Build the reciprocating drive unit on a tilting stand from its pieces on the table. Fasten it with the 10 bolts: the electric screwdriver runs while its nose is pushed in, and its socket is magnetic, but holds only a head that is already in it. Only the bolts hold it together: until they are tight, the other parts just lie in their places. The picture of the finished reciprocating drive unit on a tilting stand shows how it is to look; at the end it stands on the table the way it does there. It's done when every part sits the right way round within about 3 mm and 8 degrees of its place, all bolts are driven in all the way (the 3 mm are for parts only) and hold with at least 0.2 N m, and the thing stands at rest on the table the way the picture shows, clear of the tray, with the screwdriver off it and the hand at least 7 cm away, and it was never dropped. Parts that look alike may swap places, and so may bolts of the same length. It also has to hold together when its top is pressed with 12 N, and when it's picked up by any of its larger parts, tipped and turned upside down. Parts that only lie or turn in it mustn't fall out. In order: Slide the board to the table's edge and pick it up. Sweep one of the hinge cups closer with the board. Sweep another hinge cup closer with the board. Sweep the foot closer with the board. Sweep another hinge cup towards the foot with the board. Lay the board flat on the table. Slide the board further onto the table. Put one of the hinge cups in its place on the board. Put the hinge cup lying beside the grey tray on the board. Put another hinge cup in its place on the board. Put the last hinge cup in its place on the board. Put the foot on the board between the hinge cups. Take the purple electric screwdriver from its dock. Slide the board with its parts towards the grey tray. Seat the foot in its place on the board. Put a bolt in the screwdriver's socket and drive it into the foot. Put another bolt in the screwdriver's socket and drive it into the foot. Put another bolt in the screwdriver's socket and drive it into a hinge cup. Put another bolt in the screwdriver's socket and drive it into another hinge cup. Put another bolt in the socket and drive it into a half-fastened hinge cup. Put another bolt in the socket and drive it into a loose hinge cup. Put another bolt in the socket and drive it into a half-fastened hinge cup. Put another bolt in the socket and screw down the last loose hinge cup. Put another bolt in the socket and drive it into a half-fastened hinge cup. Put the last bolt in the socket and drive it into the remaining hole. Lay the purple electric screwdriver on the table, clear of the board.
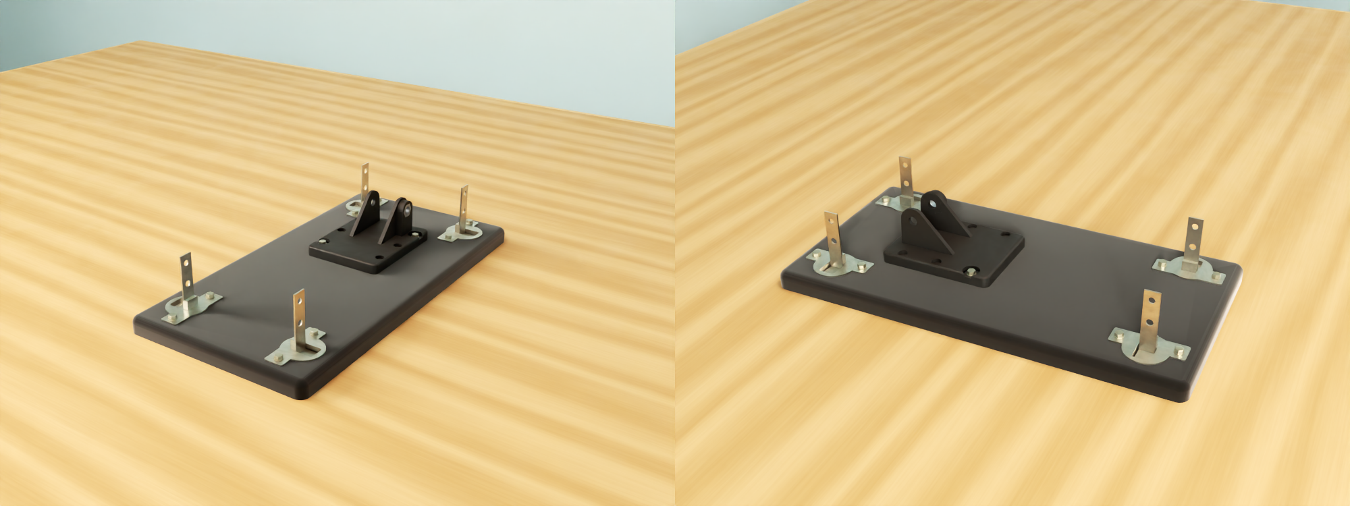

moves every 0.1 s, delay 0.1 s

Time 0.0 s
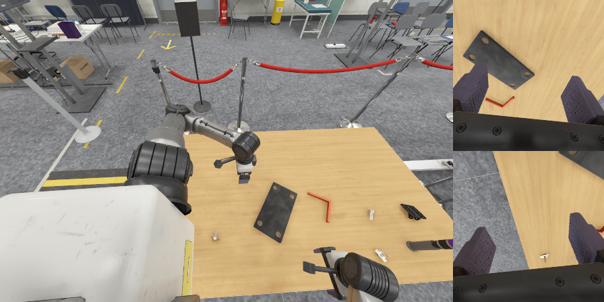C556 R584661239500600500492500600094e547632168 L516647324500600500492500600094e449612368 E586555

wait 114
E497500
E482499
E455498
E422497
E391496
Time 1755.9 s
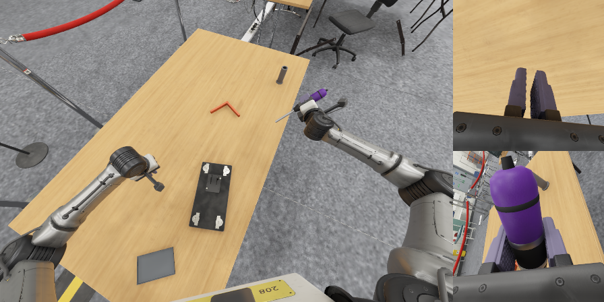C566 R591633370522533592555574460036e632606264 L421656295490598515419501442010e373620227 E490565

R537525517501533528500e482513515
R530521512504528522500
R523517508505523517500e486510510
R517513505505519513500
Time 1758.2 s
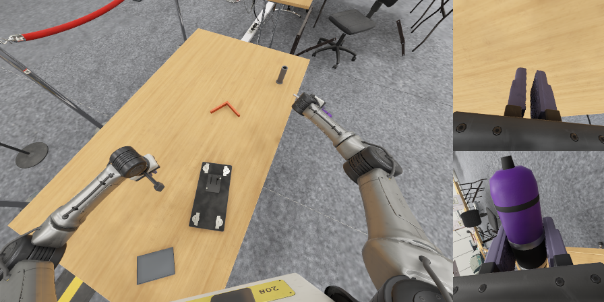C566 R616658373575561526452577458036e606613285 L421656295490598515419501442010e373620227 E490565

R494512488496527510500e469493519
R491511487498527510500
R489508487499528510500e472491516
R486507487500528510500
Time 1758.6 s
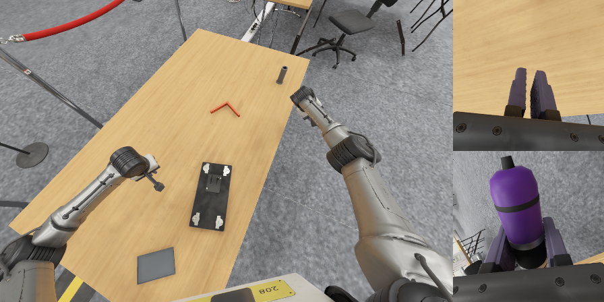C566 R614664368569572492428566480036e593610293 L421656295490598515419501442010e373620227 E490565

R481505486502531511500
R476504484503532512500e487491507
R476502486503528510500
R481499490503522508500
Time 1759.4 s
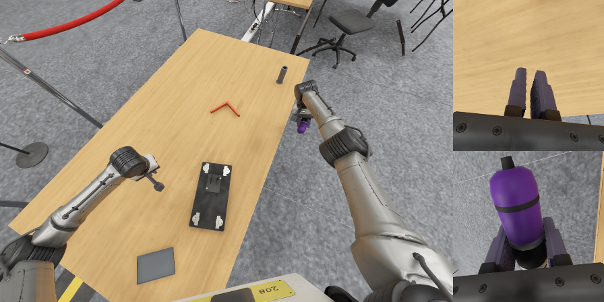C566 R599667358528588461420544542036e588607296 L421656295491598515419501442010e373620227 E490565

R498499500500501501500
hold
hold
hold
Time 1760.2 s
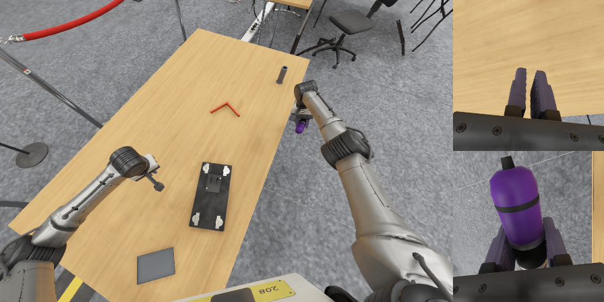C566 R597667357525589462421542545036e589608296 L421656295491598515419501442010e373620227 E490565

R452508511506510505500e478500506
R440509511508512506500
R436508509509514506500e482506501
R434508506510515506500
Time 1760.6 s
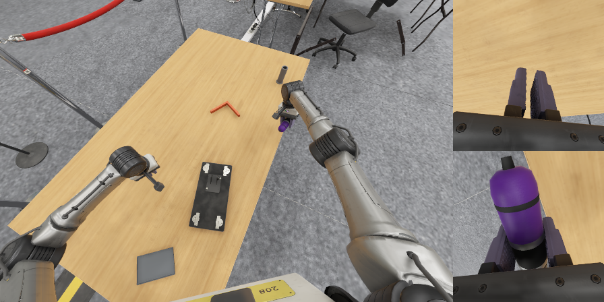C566 R572671362511594469428529563036e579609298 L421656295490598515419501442010e373620227 E490565

R434506503510516505500e489512496
R434504500510516505500
R437502497510516504500e492513494
R441501495510516503500
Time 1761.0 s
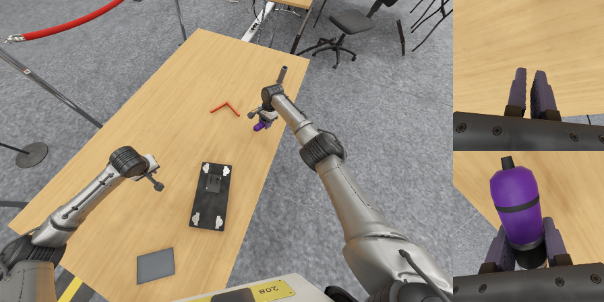C566 R543673362499598482445514582036e574615296 L421656295491598515419501442010e373620227 E490565

R446499493509514503500e493509495
R452498492508512502500
R462497493506510501500e493505498
R471497494505507501500
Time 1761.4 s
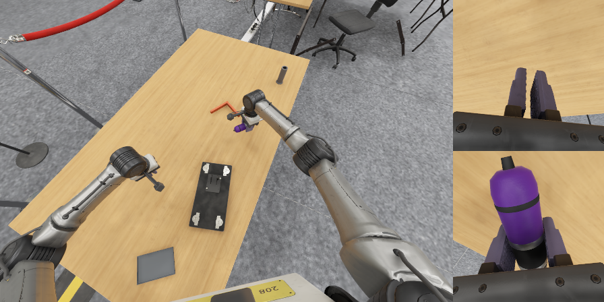C566 R523674359495600494461503592036e570619294 L421656295491598515419501442010e373621227 E490565

R481496497504504501500
R491498498
R498499500500501500500
hold
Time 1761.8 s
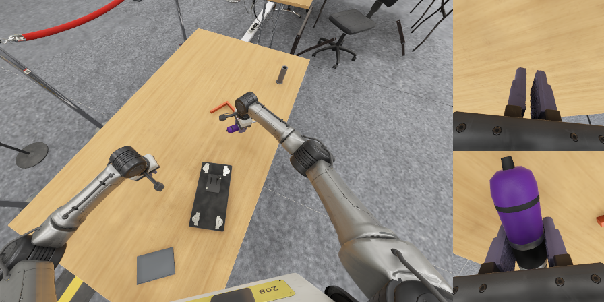C566 R517673358494600498465500594036e569620294 L421656295491598515419501442010e373620227 E490565

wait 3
R500500500
R500503500
R500508500
R500512500
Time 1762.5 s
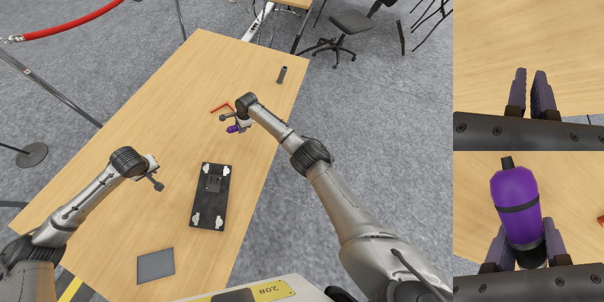C566 R517674358494600498465500594036e568620294 L421656295491598515419501442010e373620227 E490565

R500516500
R500519500
R500518501
R500515501
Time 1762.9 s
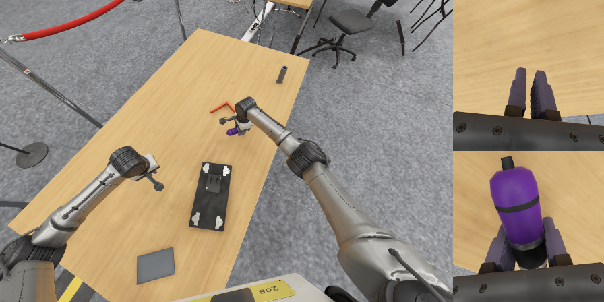C566 R518682358494600498465500594036e565623292 L421656295491598515419501442010e373620227 E490565

R500510501
R500506501
R500503501
R500500500
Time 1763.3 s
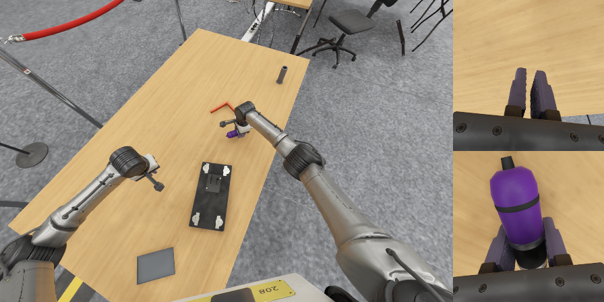C566 R517687358494600498465500594036e563623292 L421656295491598515419501442010e373620227 E490565

hold
hold
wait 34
R500499501
R500501501
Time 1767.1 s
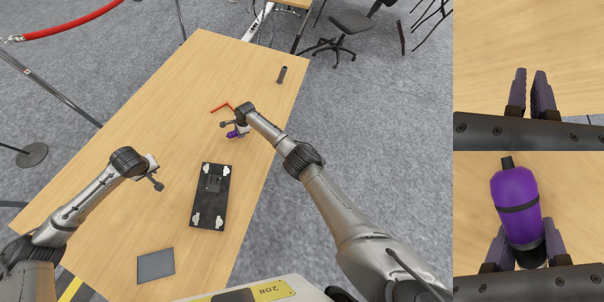C566 R517687358494600498465500594036e563623292 L421656295491598515419501442010e373620227 E490565

R500503501
R500504501
R500504501
R500504501
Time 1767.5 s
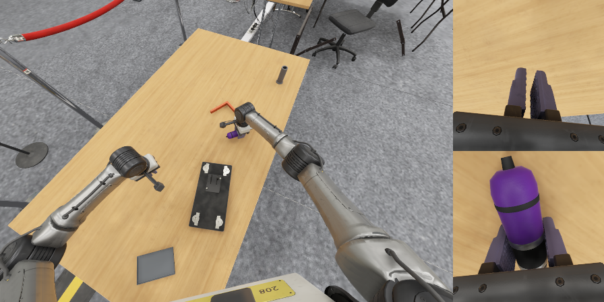C566 R518689358494600498465500594036e562624292 L421656295491598515419501442010e373620227 E490565

R500504501
R500504501
R501504500
R501503500
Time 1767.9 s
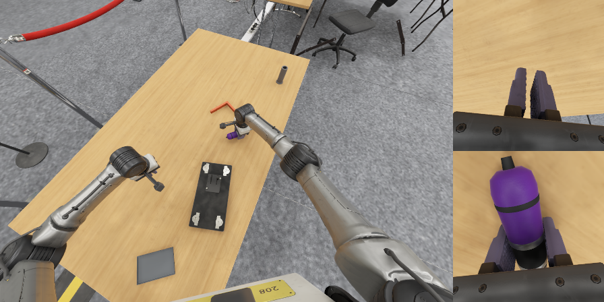C566 R517691358494600498465500594036e560624292 L421656295491598515419501442010e373620227 E490565

hold
R500501501
R499502501
R499502501
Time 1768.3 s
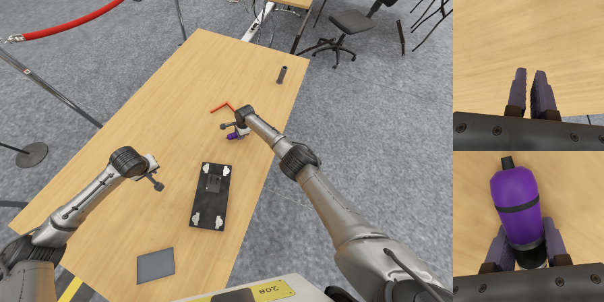C566 R518692358494600498465500594036e560624292 L421656295491598515419501442010e373620227 E490565

R500502500
R500502500
R500499500
hold
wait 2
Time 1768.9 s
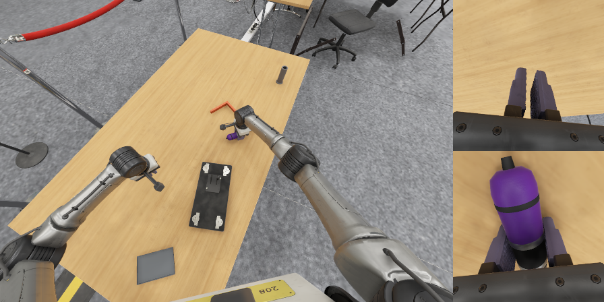C566 R517693358494600498465500594036e559624291 L421656295491598515419501442010e373620227 E490565

hold
hold
hold
R501500501500500500515
R501500500500500500514
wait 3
R500500500
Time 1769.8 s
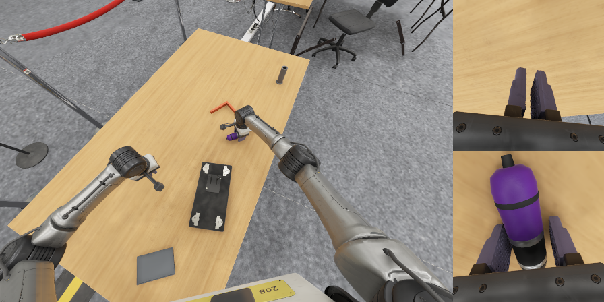C566 R518693358494600498465500594050e559624291 L421656295491598515419501442010e373620227 E490565

hold
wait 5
R500499500
R499498500
R500495500
